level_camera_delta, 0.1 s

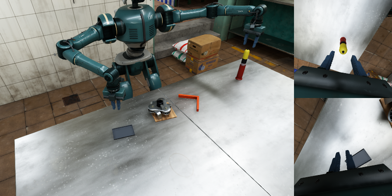R -191 713 833, 0 100 0, 98 0 -18, 17. L 662 537 1238, 0 100 0, -63 0 77, 53. Base. Camera 806, -2 62 79, 100 3 0

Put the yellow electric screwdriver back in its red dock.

done
